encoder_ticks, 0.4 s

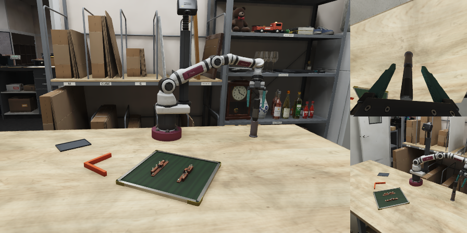R joints -99 59 40 -51 110 86, -13 521 931, 29 -11 -95, 37 93 0, 72. Camera 1264 -126 1212, -96 13 -25, 13 99 2
927,2725,2498,1469,3296,3025,72

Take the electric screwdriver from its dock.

941,2702,2575,1504,3217,3059,72
